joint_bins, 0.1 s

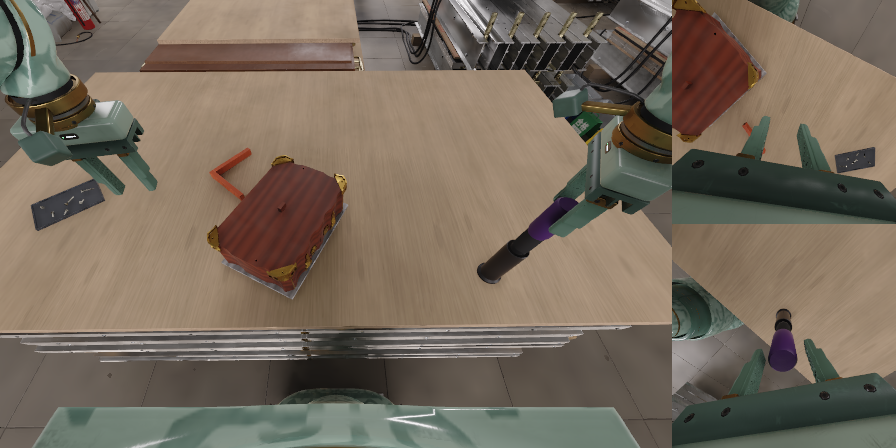R joints 108 75 -88 126 137 -118 32, 394 -330 222, 0 0 -100, 86 -50 0, 55. L joints 78 62 -53 115 142 -141 -66, 450 320 221, 0 0 -100, -18 98 0, 39. Torso joints 264. Base. Head 0 56. Camera 168 0 526, 56 0 -83, 0 -100 0

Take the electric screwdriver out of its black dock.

122 128 127 129 120 134 125 120 128 128 128 128 128 128 128 90 128 128 128 128 128 128
